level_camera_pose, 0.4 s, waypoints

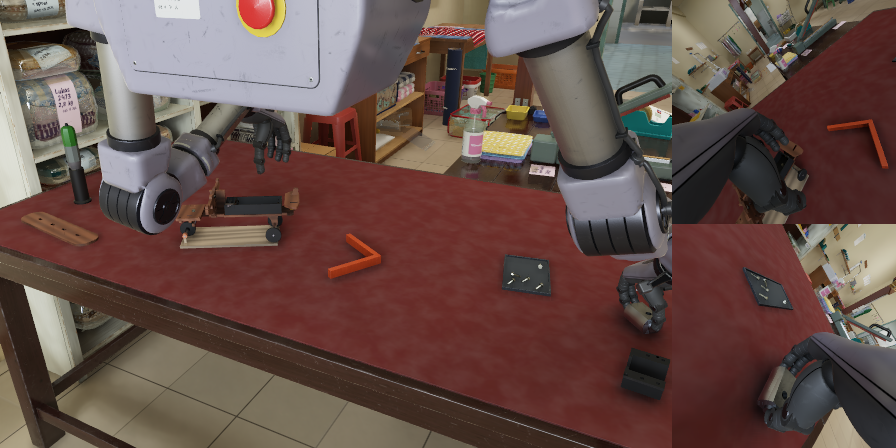R 564 604 879, 26 97 5, -19 0 98, 51, tips 15 14 124, 23 80 125, 5 80 125, -11 40 63, -27 38 56. L -137 391 1132, 0 100 0, -44 0 -90, 66, tips 15 -6 125, 24 -87 126, 5 -87 125, -14 -88 121, -37 -87 109. Base. Camera 1391, 0 43 90, 100 1 0
R641651470526597505481500598051t500500500i500500500m500500500r500500500l500500500 L466598533500600500456500410066t500500500i500500500m500500500r500500500l500500500 B500500500

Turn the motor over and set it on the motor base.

R641646470525597505481499598037t503536490i498480496m500479494r500500496l500501497 Lt500499500l500501500
